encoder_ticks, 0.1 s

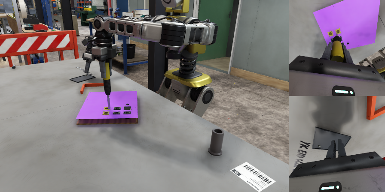R joints 86 95 -106 104 -98 52 -131, 382 -492 61, 32 1 -95, 58 79 20, 9. L joints 95 23 -88 86 -86 95 3, 478 71 203, 0 0 -100, -87 -50 0, 30. Torso joints 368. Base. Camera 836 921 485, -50 -77 -39, -84 55 0
3029,3125,838,3226,934,2637,556,9,3128,2306,1052,3023,1071,3127,2084,30,368,0,0,2048

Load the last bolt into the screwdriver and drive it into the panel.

3016,3145,835,3194,851,2615,488,19,3139,2305,1040,3022,1083,3121,2083,20,367,0,0,2048
